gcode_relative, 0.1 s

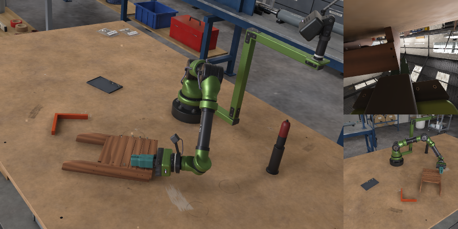R 472 241 843, 72 -68 -10, 69 73 0, 6. Camera 1159 1131 1696, -59 -63 -51, -77 62 11

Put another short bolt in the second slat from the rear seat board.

G91 G1 X0.0 Y0.0 Z-1.0 A0.0 B0.0 C0.0 S0.0
